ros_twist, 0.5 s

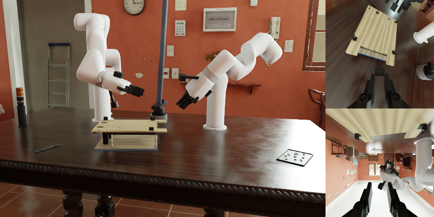R 401 1 233, 0 96 -29, -100 0 0, 32. L 346 200 185, -1 -67 -74, -85 -38 36, 19. Camera 1505 368 386, -96 -22 -19, -22 97 1

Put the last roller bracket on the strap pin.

right_twist: {linear: {x: 0.000, y: 0.000, z: 0.000}, angular: {x: 0.00, y: 0.00, z: 0.00}}
right_gripper: {position: 0.032}
left_twist: {linear: {x: 0.079, y: -0.170, z: 0.028}, angular: {x: -0.26, y: -0.61, z: -0.57}}
left_gripper: {position: 0.012}
